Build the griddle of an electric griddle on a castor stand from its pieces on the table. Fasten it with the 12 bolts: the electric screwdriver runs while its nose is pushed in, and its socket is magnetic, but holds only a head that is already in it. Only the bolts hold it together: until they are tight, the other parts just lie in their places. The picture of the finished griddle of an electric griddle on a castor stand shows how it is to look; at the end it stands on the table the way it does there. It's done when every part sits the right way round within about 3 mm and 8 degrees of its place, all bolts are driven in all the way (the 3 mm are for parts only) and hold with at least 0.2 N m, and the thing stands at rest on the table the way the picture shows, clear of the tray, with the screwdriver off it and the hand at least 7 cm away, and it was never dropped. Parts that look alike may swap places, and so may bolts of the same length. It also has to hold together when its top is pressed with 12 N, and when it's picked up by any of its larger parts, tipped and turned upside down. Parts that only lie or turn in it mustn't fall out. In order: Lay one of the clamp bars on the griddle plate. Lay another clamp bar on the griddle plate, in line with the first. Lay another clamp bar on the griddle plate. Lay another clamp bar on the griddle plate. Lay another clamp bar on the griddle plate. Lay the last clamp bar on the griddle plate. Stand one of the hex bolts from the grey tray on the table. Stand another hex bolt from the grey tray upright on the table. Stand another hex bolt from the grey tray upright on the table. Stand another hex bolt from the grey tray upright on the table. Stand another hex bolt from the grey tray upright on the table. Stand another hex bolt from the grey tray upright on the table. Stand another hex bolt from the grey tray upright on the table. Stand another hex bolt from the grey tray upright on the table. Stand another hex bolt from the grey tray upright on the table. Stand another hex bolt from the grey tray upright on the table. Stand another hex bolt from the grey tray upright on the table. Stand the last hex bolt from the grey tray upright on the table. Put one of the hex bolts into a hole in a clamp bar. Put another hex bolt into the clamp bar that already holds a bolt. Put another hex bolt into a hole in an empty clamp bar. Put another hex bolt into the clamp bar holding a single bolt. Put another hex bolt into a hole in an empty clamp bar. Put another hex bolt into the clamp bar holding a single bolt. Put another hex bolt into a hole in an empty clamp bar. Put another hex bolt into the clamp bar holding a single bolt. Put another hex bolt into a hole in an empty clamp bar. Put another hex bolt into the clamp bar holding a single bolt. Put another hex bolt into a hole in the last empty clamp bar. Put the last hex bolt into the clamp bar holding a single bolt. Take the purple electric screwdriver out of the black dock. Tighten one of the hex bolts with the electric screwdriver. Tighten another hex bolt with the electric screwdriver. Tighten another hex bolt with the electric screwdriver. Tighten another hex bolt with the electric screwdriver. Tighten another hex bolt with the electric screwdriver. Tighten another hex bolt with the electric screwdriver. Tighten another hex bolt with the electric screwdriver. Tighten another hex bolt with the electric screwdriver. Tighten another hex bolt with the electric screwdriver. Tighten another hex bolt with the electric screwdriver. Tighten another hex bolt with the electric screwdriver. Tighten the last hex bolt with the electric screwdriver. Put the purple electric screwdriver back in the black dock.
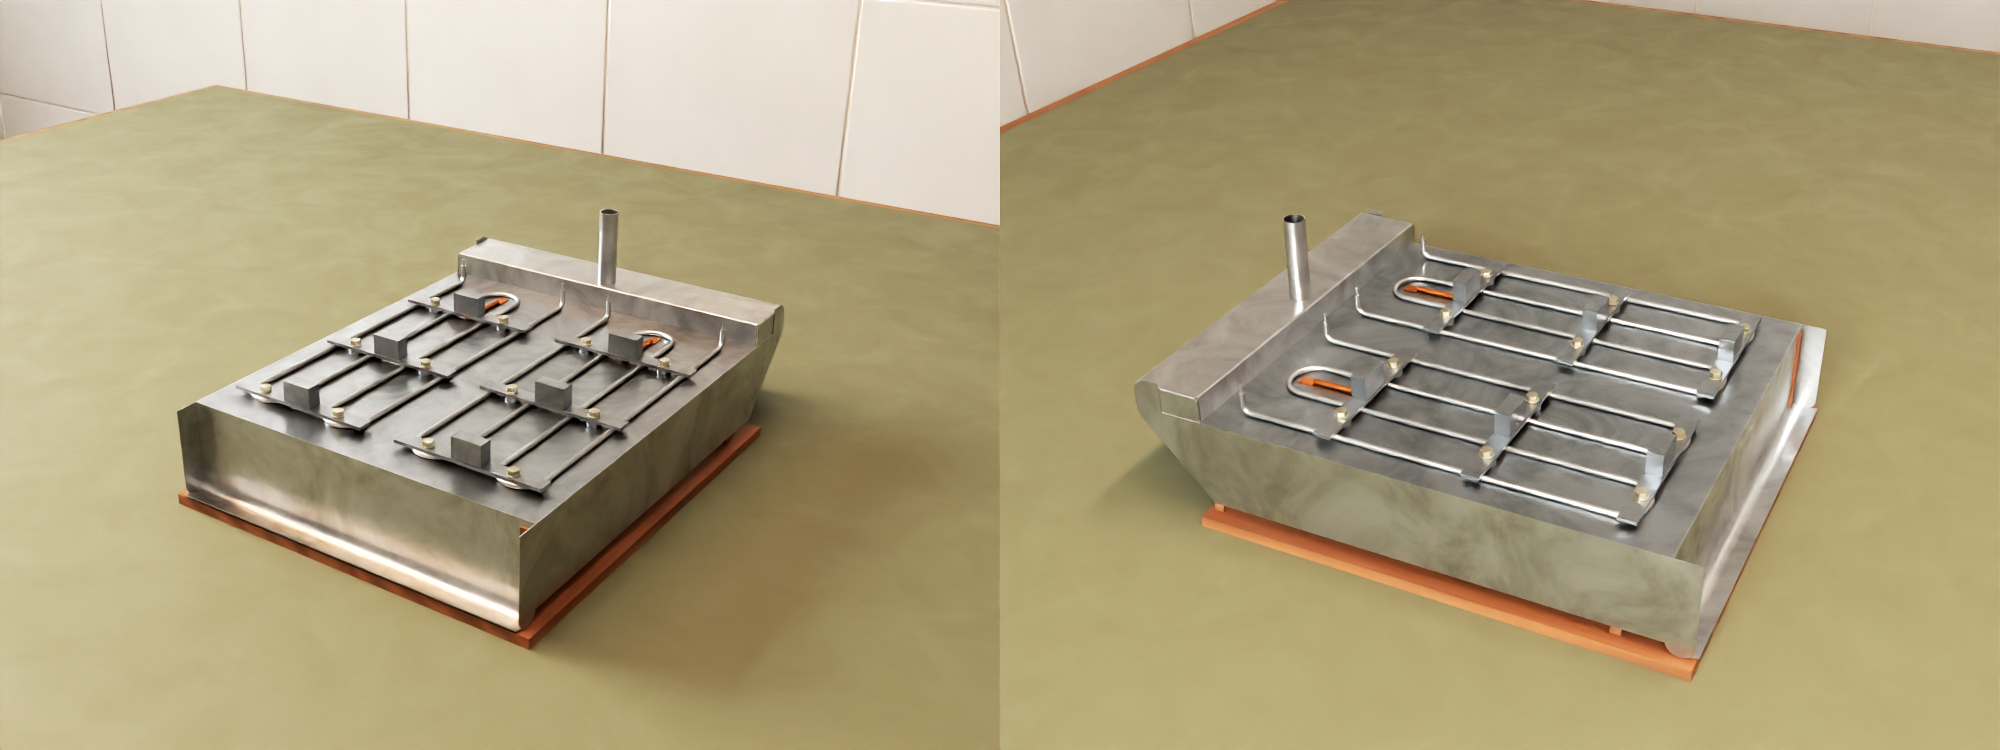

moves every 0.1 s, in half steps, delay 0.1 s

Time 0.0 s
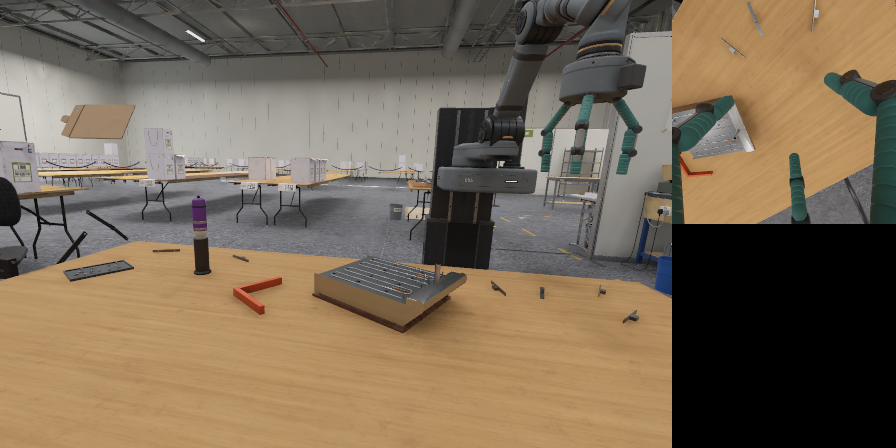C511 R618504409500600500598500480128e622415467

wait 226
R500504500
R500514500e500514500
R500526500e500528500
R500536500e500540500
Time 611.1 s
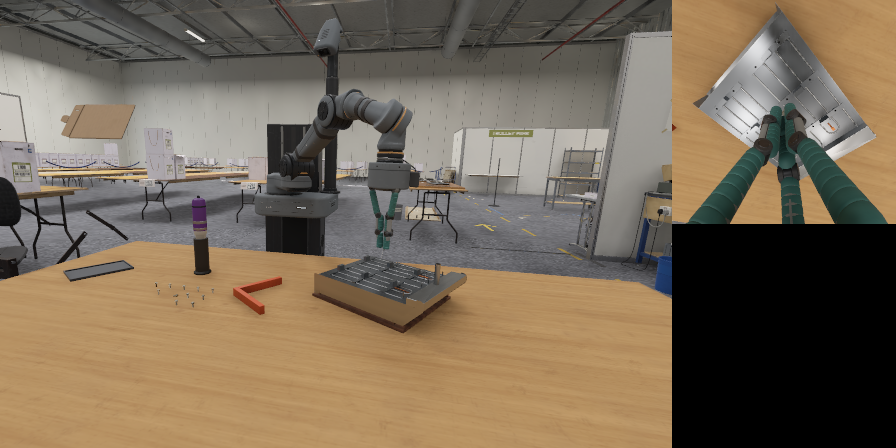C511 R538551445498600500566501575006e508467492

B501545500
B501533500
B500518500
hold
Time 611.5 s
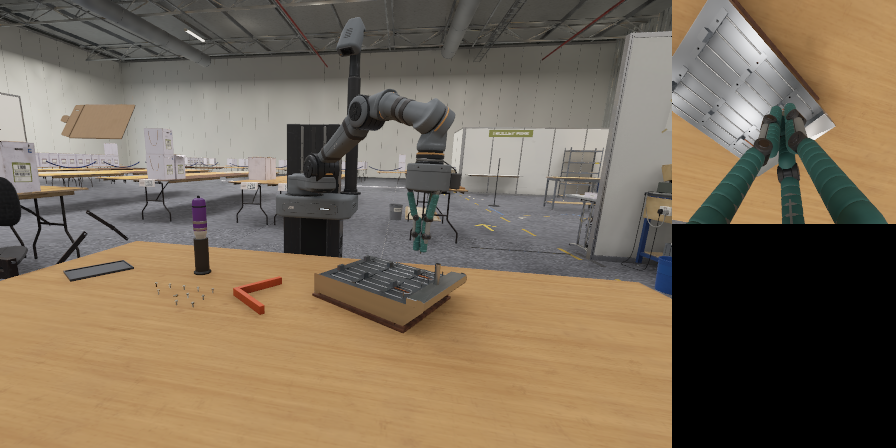C511 R555551441498600500566502575006e522467489

hold
hold
hold
hold
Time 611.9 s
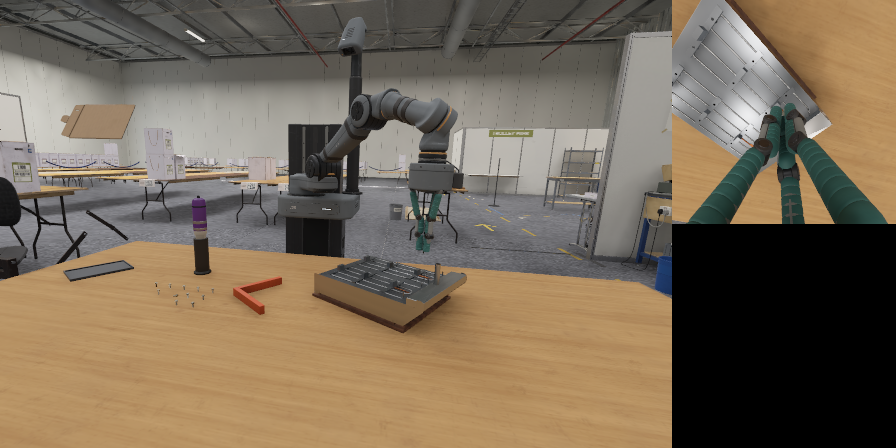C511 R555551441498600500567501575006e523467489

hold
hold
hold
hold
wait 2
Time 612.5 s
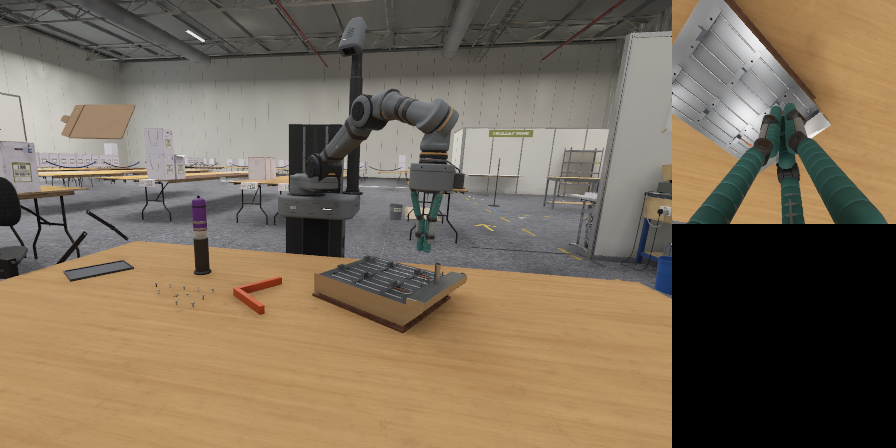C511 R555551441498600500566501575006e523467489

R500504500
R500512500
R502524501501500498500
R502536501
R503536500500500497500
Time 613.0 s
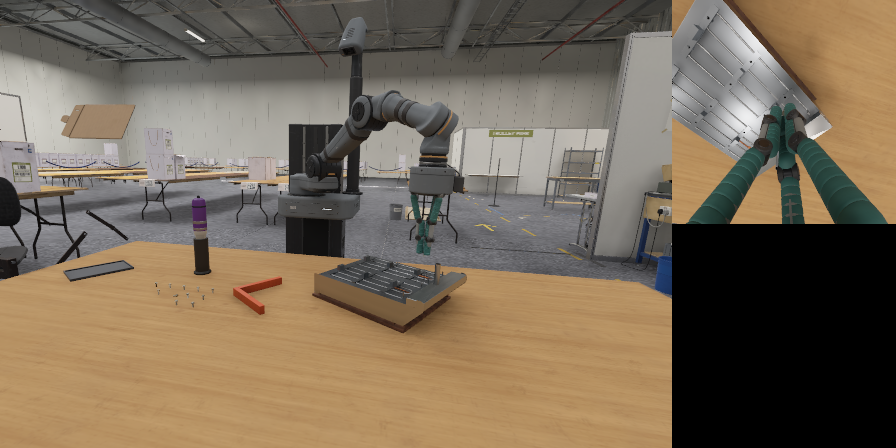C511 R556554441499600500567501575006e523468488

R501530498
R500518500
R500510500
R500506500501500498500
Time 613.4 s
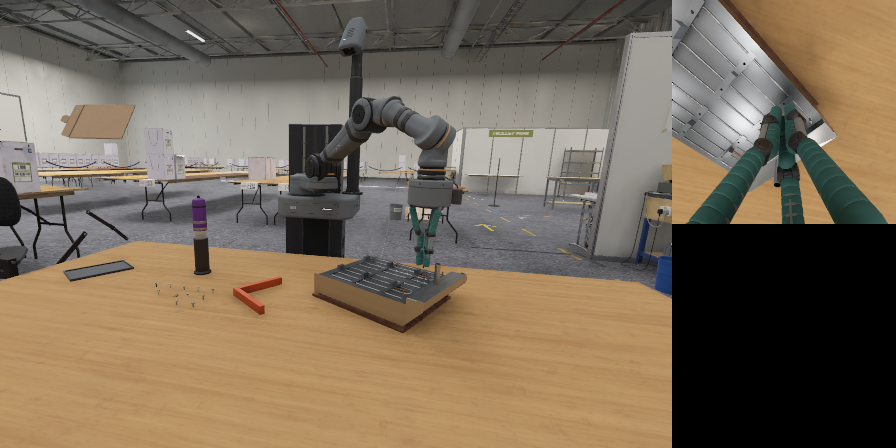C511 R556560441500600500567500575006e523469487

R500502500
hold
hold
hold
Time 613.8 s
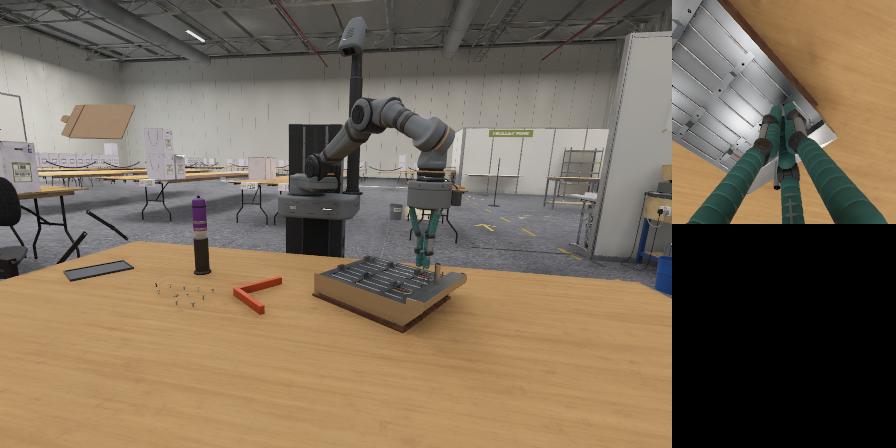C511 R556561441500600501566499575006e523469487

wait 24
R499500502
R499500504497500500500
R499500504496500499500
R498500506496498499500
R498504503497500500500
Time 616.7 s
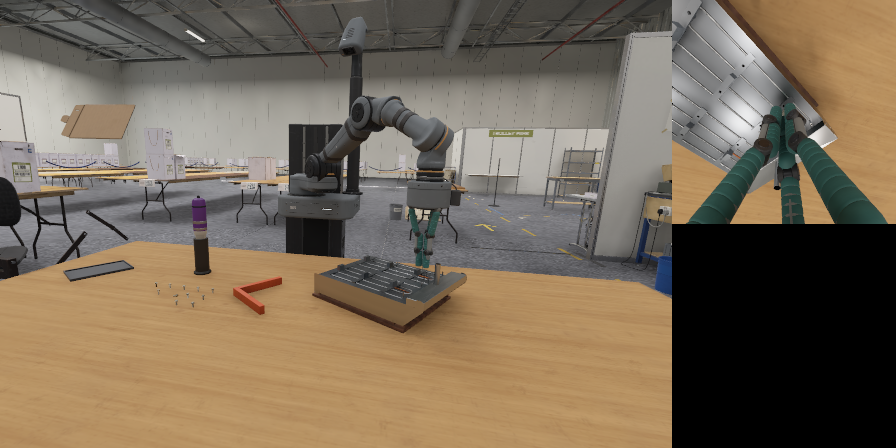C511 R556561442501600498566501575006e523467489

R500506500
R500506500
R500504500
hold
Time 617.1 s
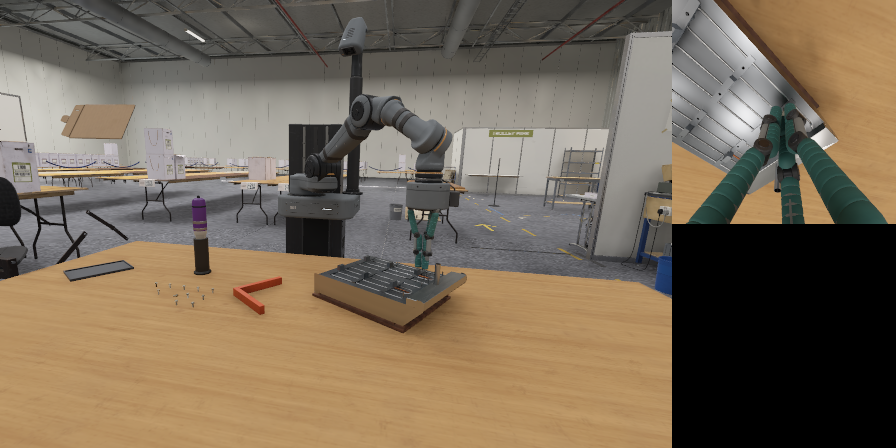C511 R555562442500600498566502575006e523467489

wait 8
R500502500
R500504500
R500508500
R500510500e499510502
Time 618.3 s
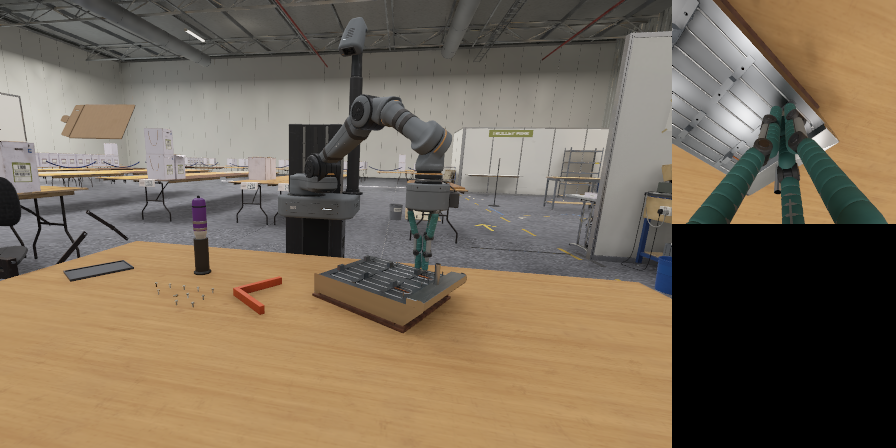C511 R555563442500600498566502575006e523467489

R500512500
hold
R500500500
hold
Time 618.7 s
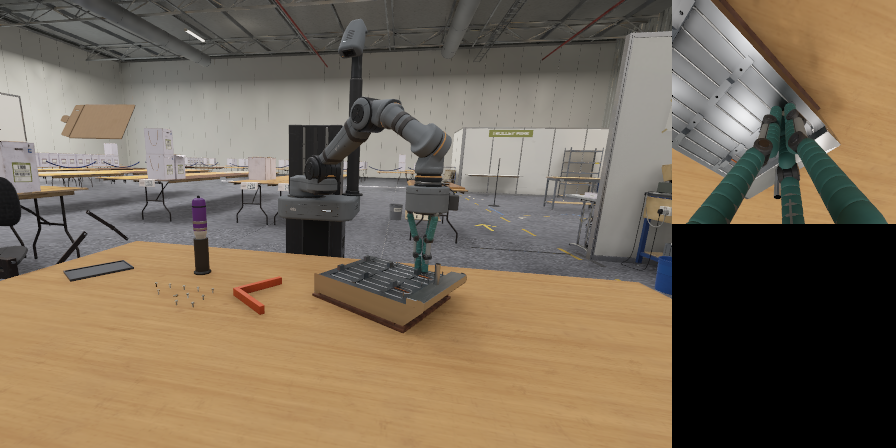C511 R555564442500600498567502575006e523469489

hold
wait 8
R500502500500500503500
R500502500499500504500
R498504499
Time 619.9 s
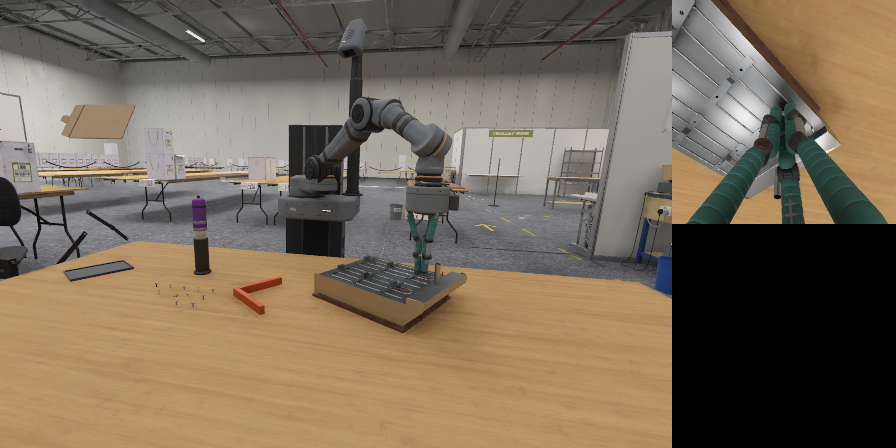C511 R555564442499600498566502575006e524469489

hold
R500504497
R501504498
hold
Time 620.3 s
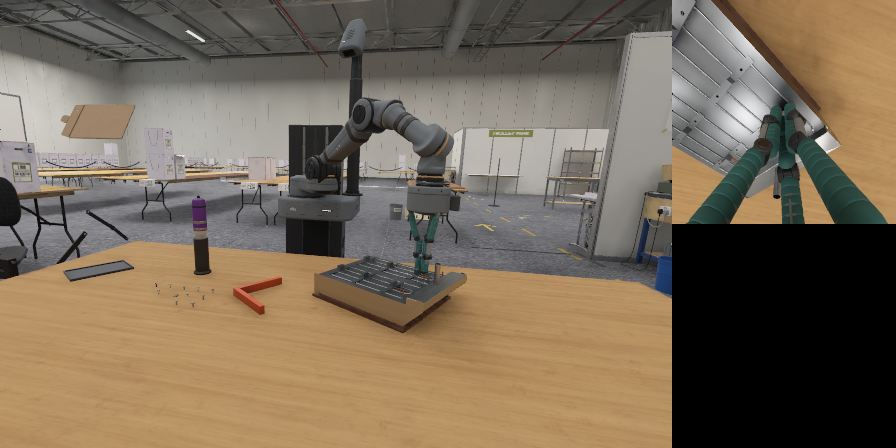C511 R555564442498600498567503575006e524469489

R500504500
hold
R499504502
hold
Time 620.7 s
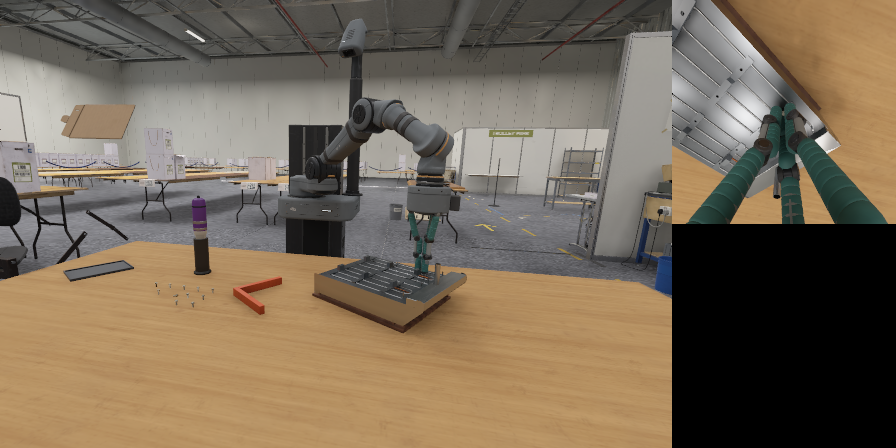C511 R555564442498600497566503575006e524469489

R497504500
hold
R498504499
hold
hold
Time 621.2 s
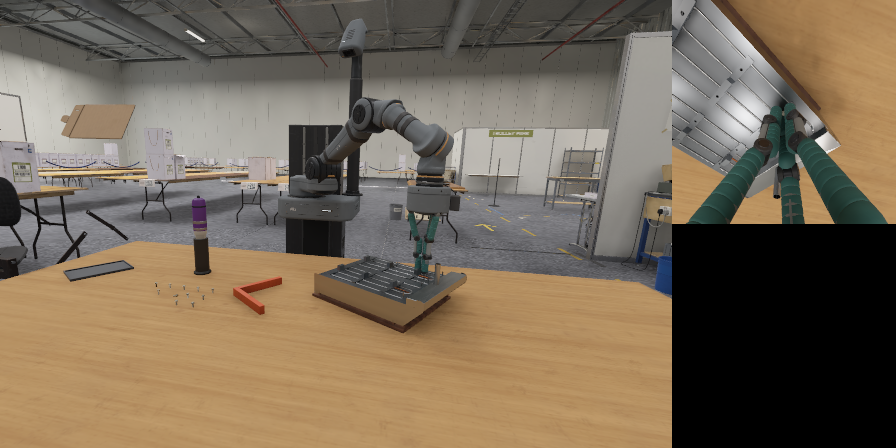C511 R555564442499600497566503575006e524469489

R498502499
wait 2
R498502499500500500515
R498502499500500500506
hold
R502500501
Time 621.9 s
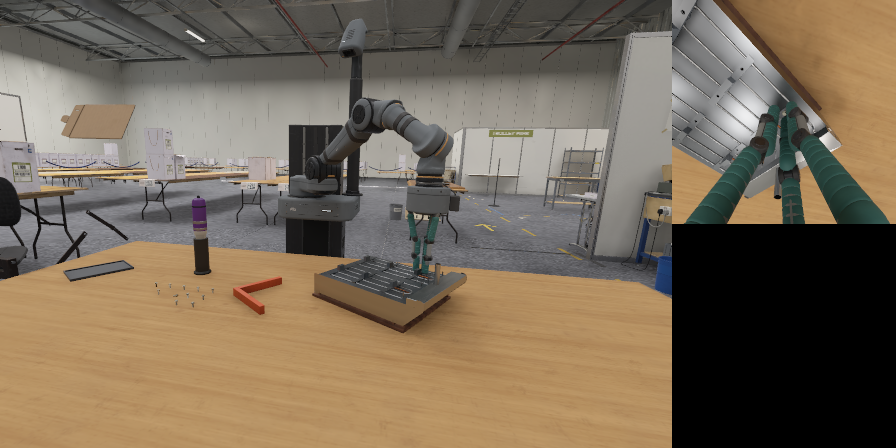C511 R555564442499600497566503575012e524469489

R502498501
R502494501
R500490500500500500522
R500484500
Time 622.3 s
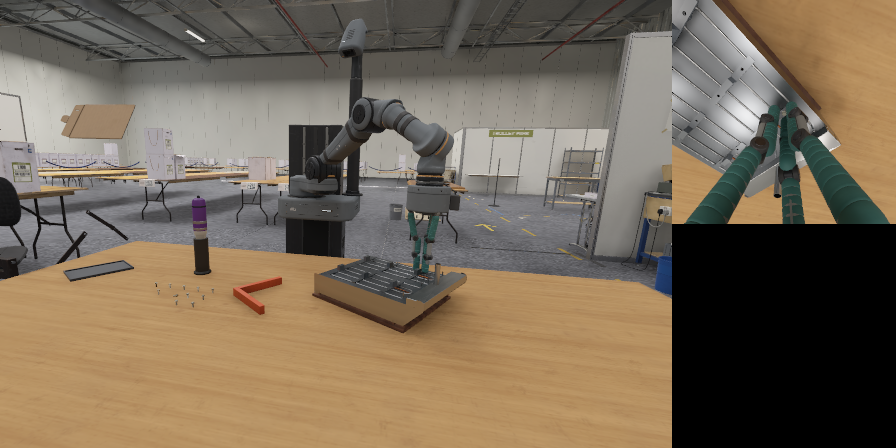C511 R555563442499600497566503575013e524469489

R500478500
R500480500
R501484498
hold
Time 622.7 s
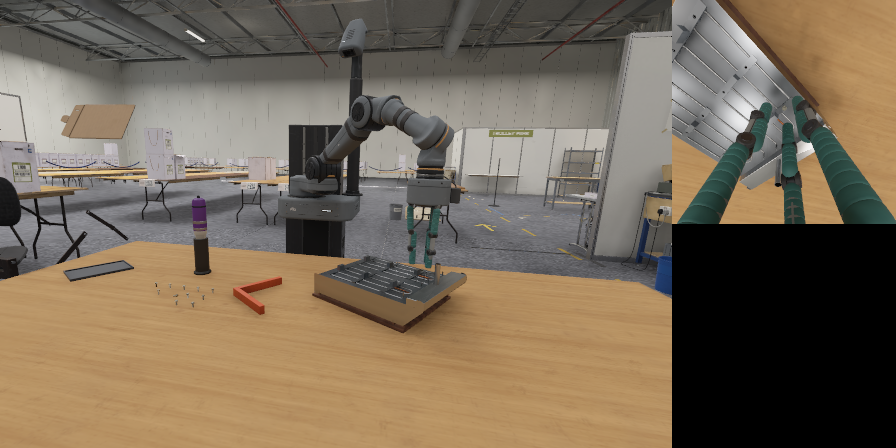C511 R555559442499600497567503575034e523467490

hold
hold
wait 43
R500496500
R500490500
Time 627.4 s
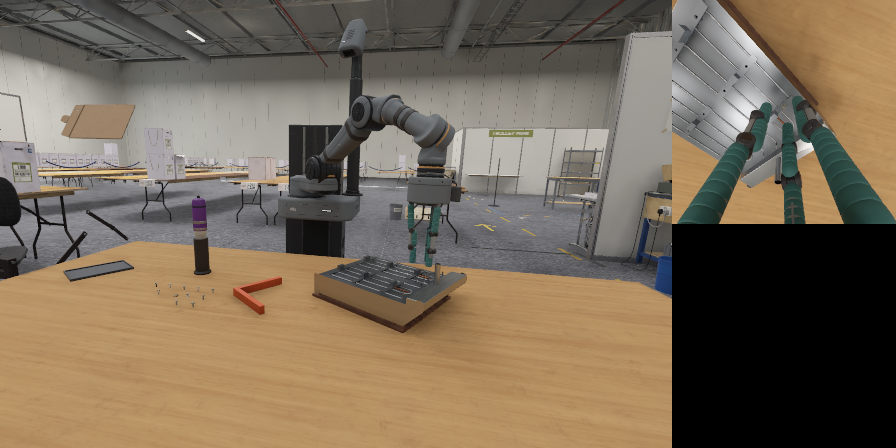C511 R555558442499600497566503575034e523467490

R496484499
R487482500500498500500
R476486499500494500500
R457494498500490500500
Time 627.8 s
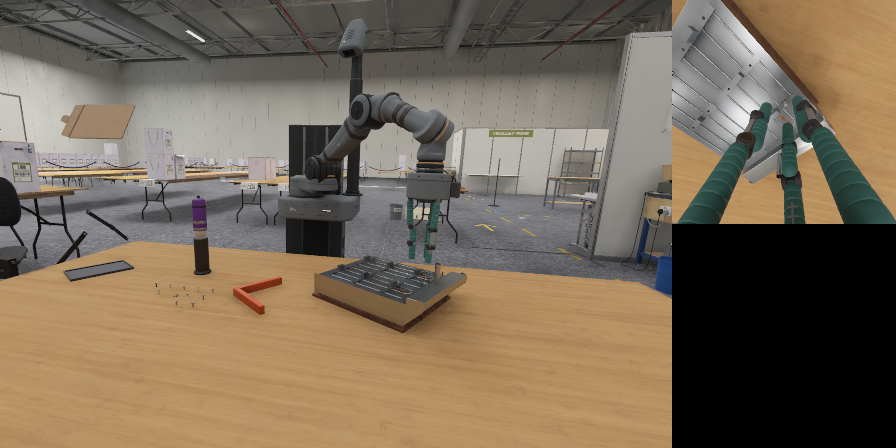C511 R554555442499600497565503576034e521465491

R435498496502486501500
R415498496502480501500
R405498496502478501500
R398500499503476500500
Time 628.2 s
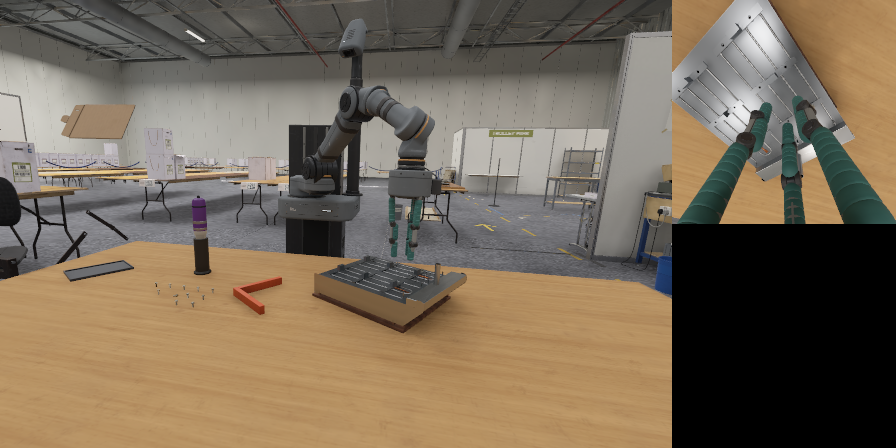C511 R538555441499600497555503583034e509458491

R397500498503476500500
R397500498502476501500
R397500498502476501500
R398500496502476501500
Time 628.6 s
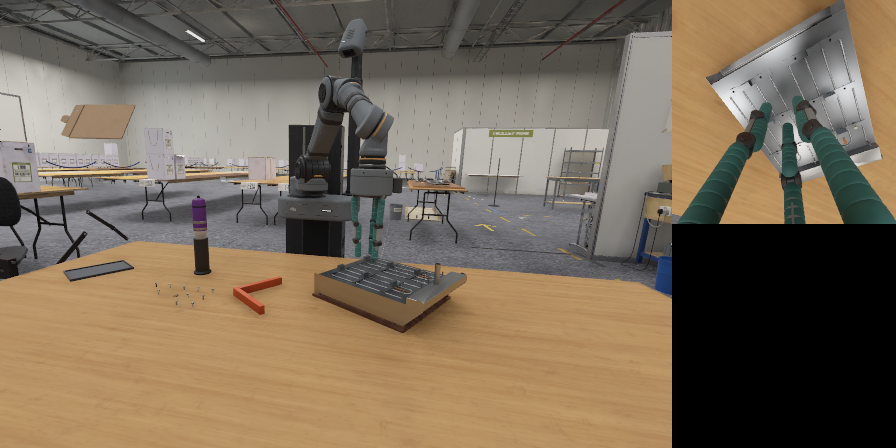C511 R515555441499600498539502592034e494453491

R396500495502476501500
R396500495502478501500
R396500495502478501500
R397502498502476501500
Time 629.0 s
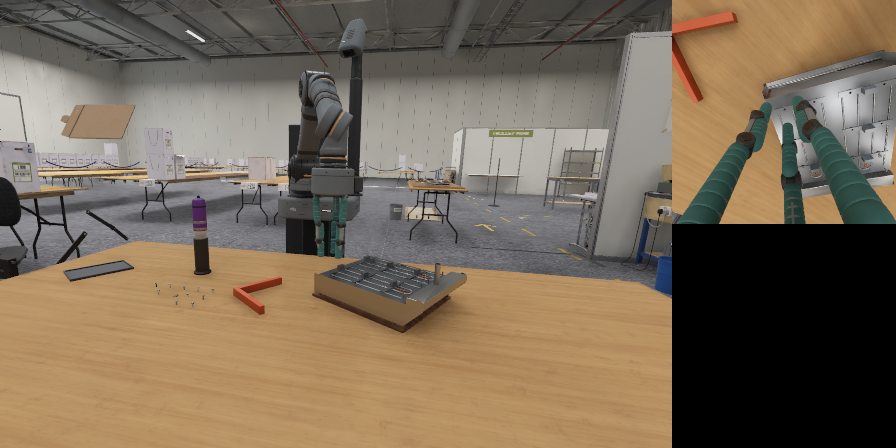C511 R493554440500600498522502598034e479451491

R397502498502476501500
R396500495502476501500
R396500495502476501500
R398502496502476501500
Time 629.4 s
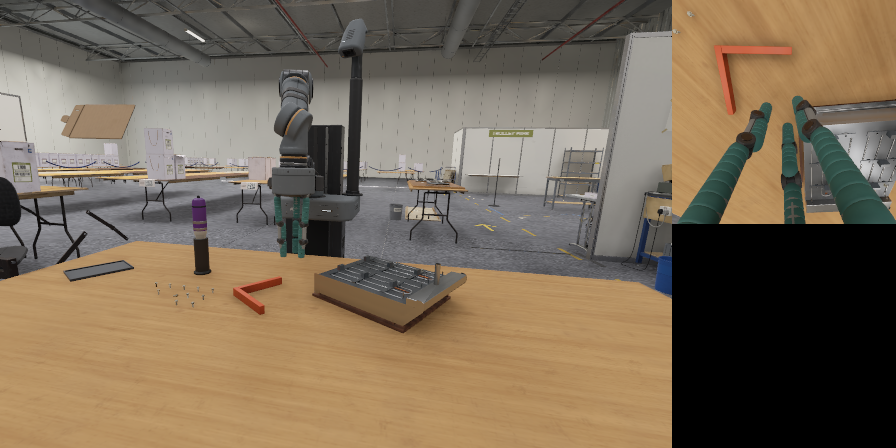C511 R473555439500600499505501600034e469451491

R401502496500476500500
R399500494500476500500
R396498495500476500500
R401500496502478501500
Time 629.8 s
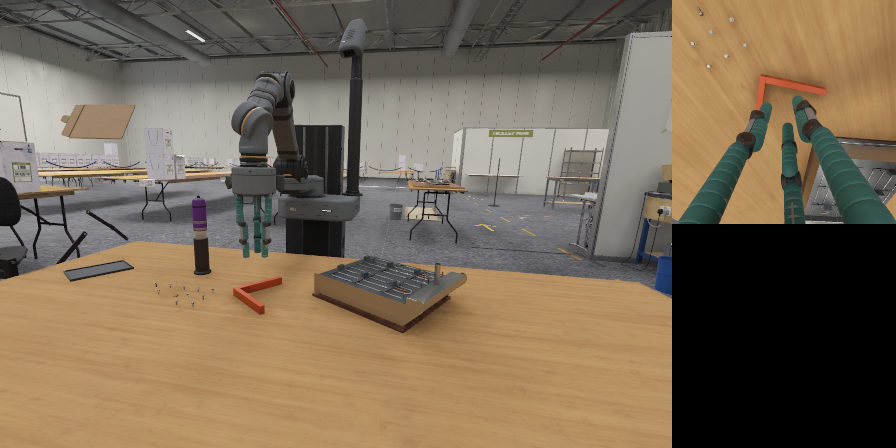C511 R447555438500600500484500599034e451453490

R411506496502480501500
R428516496500484500500
R450528497499488502500
R470544497499492502500
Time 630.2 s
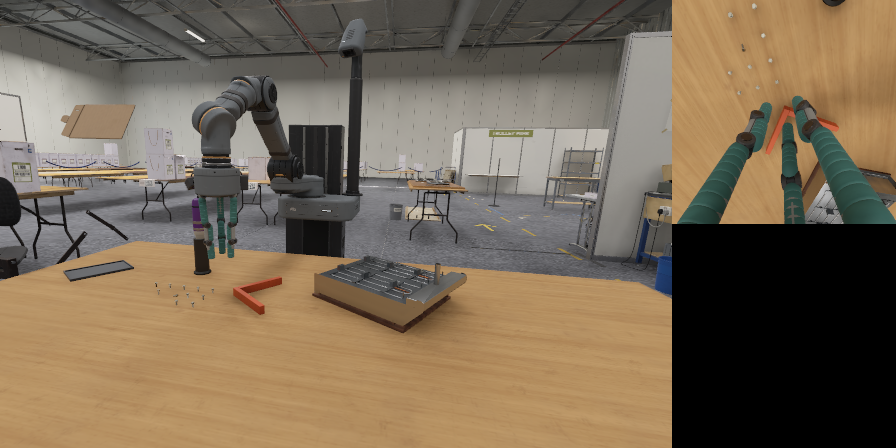C511 R429557438501600501471500596034e441458488

R486554499
R493554500
R498544499
R500532500
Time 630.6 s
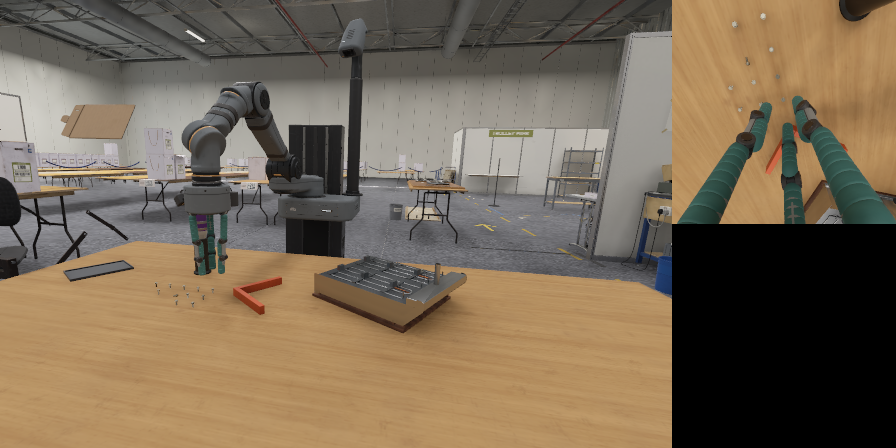C511 R426569437500600501468499595034e439463484

R502522501
R500512500
R500506500
hold
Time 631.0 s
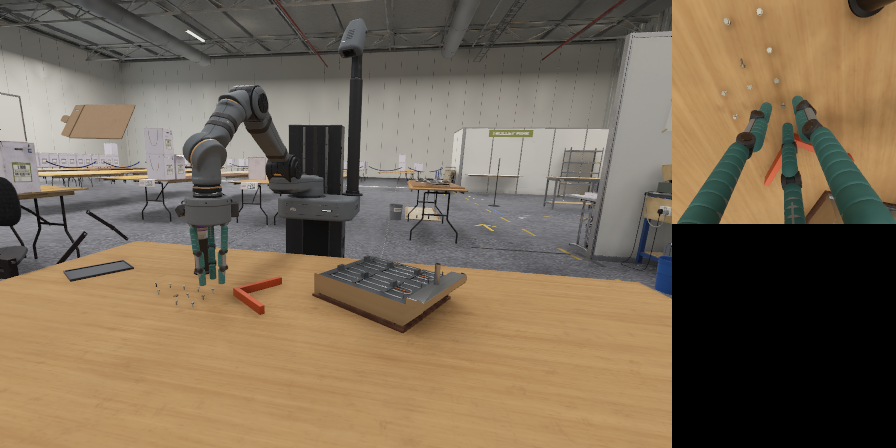C511 R426573437500600500468500595034e439464483

hold
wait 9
R500502500500500500481
R500506500
R498510499502500501500
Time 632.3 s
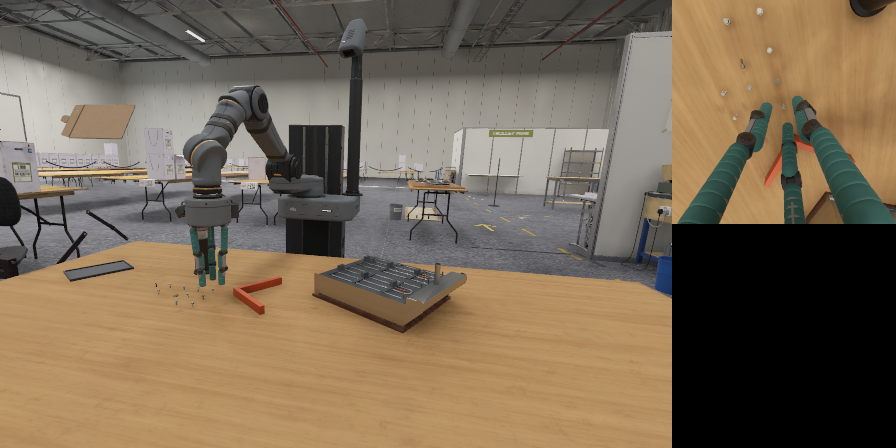C511 R426574438500600500468500595025e439464482

R500512497
R501514498502500501500
R501516498
R500516500
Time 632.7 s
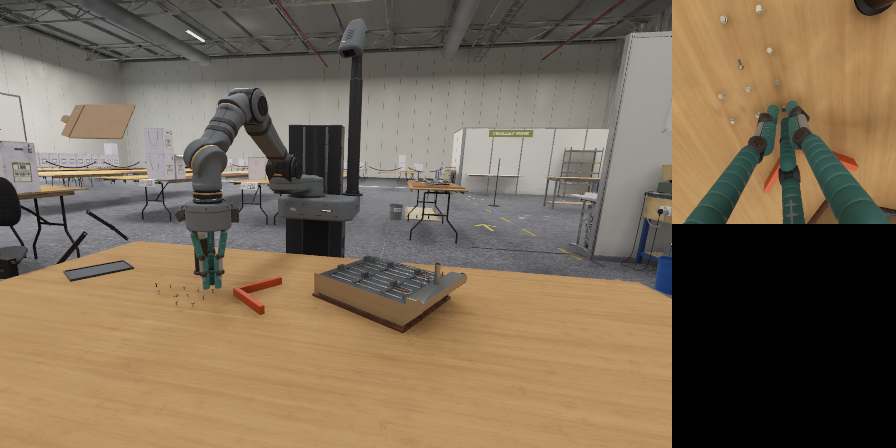C511 R426577437499600502468498595015e439466480

R500512500
R500508500
hold
hold
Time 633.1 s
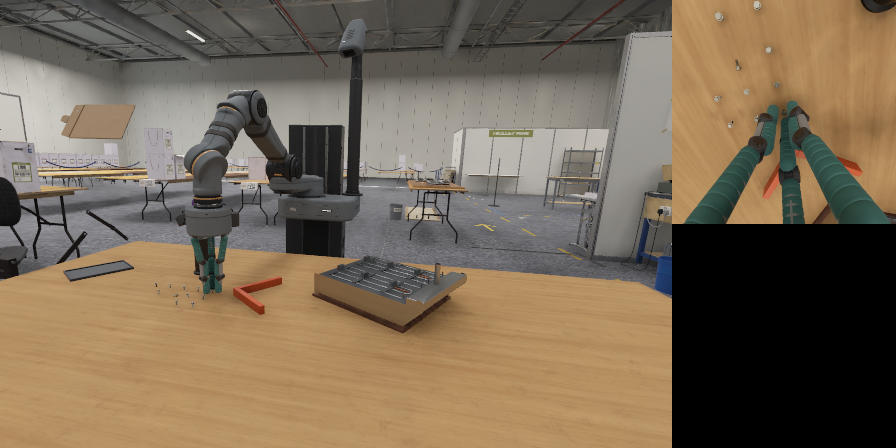C511 R426579437499600502468498595015e439467480

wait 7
R500500500500500500485
hold
hold
hold
hold
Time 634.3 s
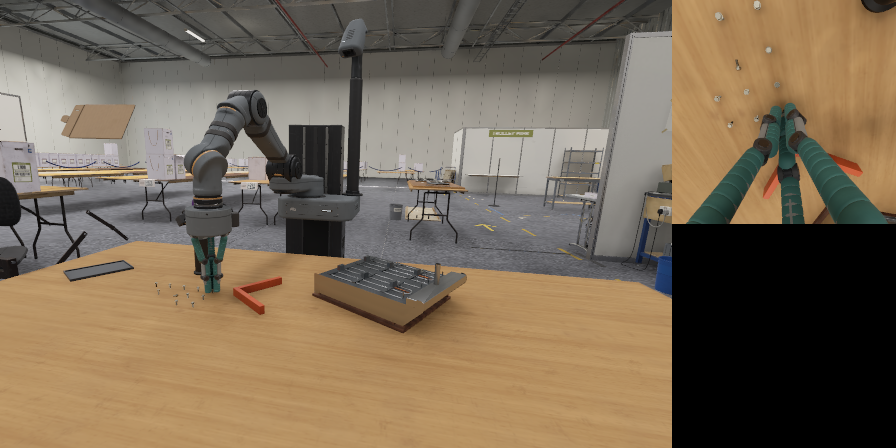C511 R426579437499600502468498595006e439467480

hold
hold
hold
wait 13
R500496500
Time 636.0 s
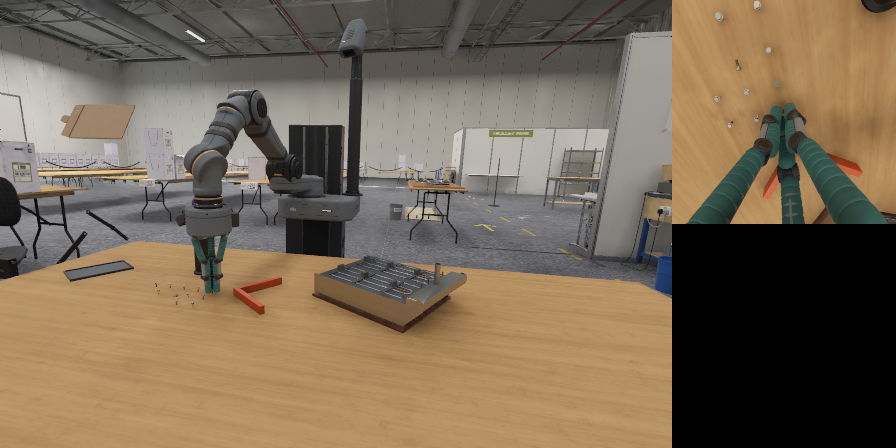C511 R426579437499600502468498595006e439467480

R500490500
R500480500
R500472500
R500464500
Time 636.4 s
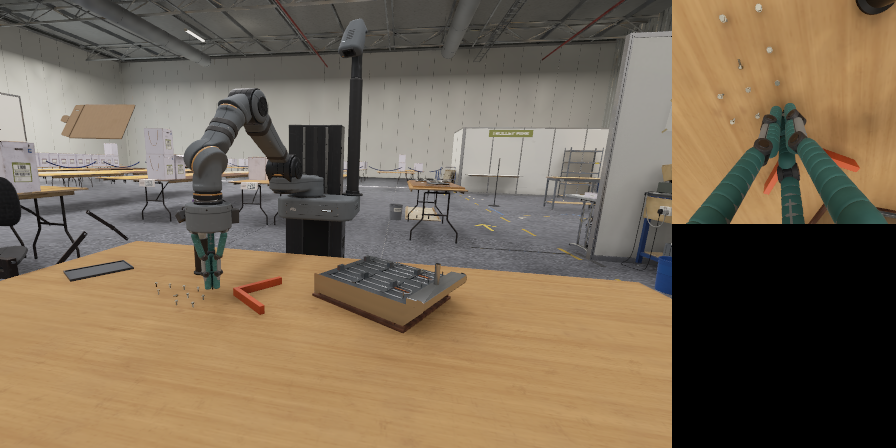C511 R426575437499600501468499595006e439465481

R502456501
R504444501
R507434500
R520440500
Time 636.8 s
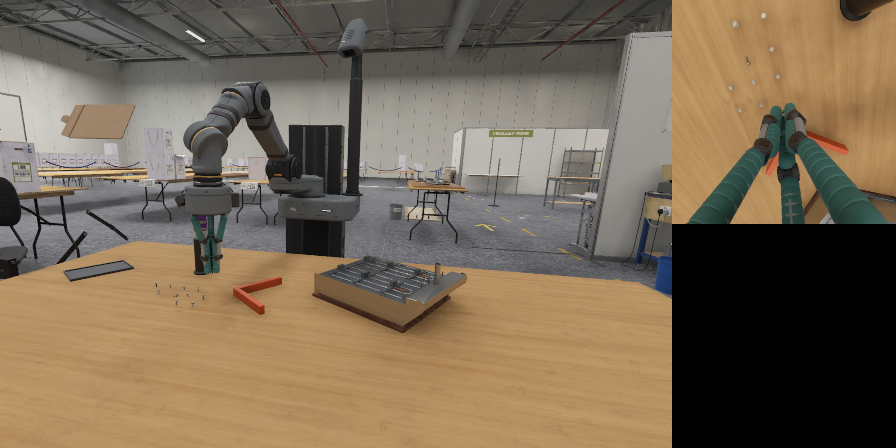C511 R427562437499600501468499595006e441460486

R537454500
R560472497
R575486496
R588494496
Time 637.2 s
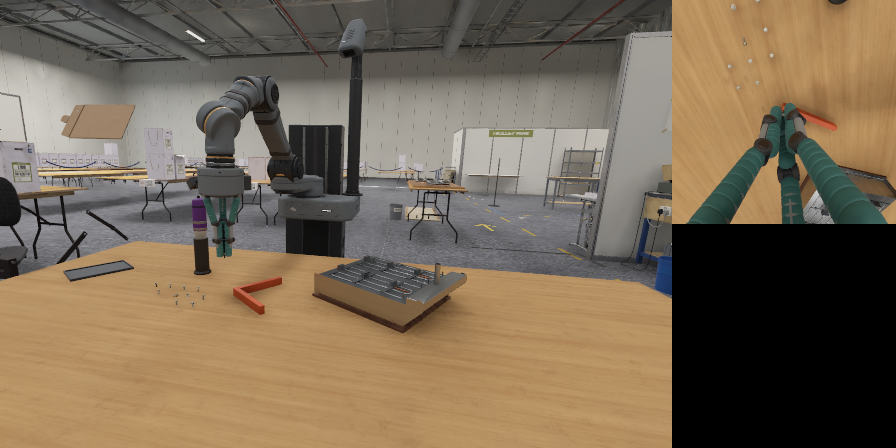C511 R436555437499600501468499595006e446456488

R597498498
R600500497
R600500497
R600500497500500497500
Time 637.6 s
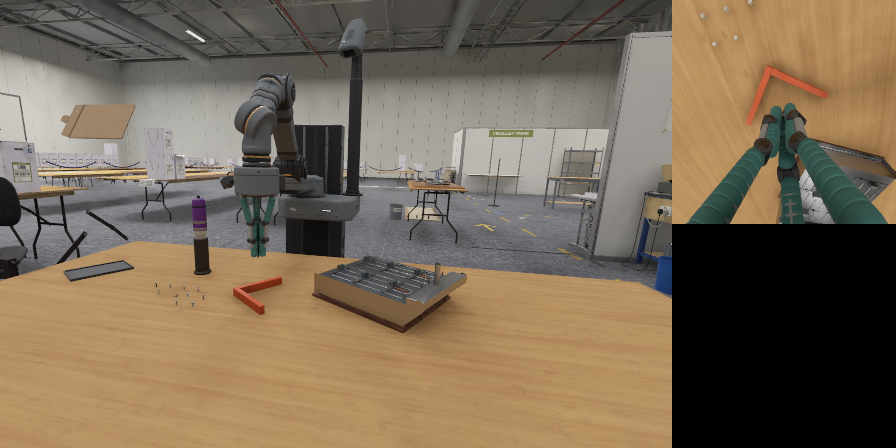C511 R460555436499600502468498595006e461454487

R601500496
R601500496
R604500495
R601498496
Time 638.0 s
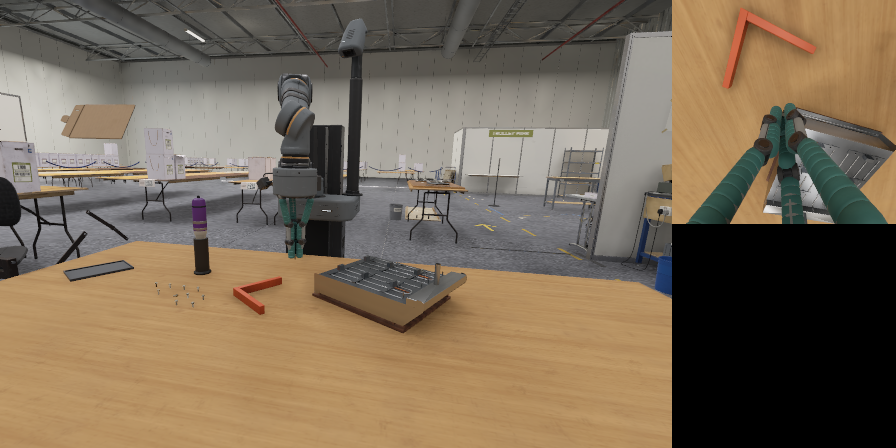C511 R480555435500600502468498595006e470455487

R599498494
R598500496
R599502494498500499500
R599502494
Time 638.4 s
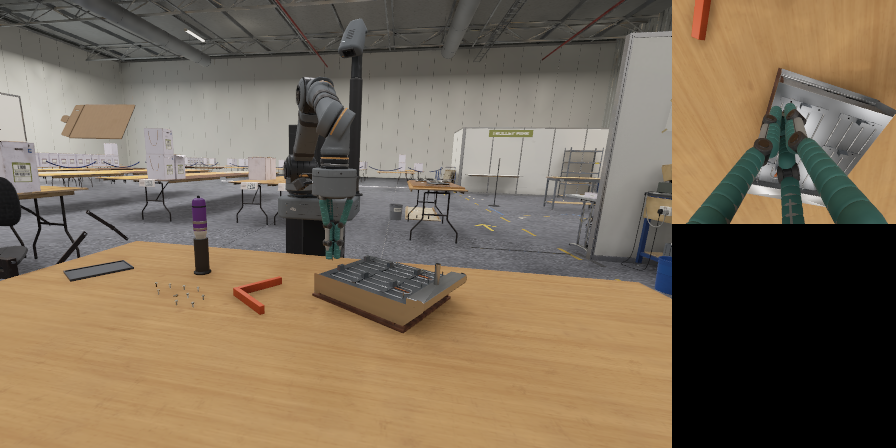C511 R505555434500600501468499595006e487458485

R601502496
R601500496
R600500493
R598500493
